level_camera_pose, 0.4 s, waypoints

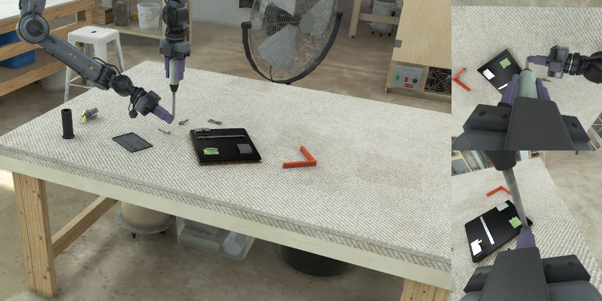R -161 746 1711, 84 45 -29, -32 0 -95, 0. L -145 580 1708, 0 100 0, -86 0 51, 35. Base. Camera 1663, 3 45 89, 100 -6 0
R460687678584545471468500405000 L464645677500600500414500551035 B500500500

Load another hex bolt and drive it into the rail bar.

R460686678584545471468500405000 L464645677501600500409501542000
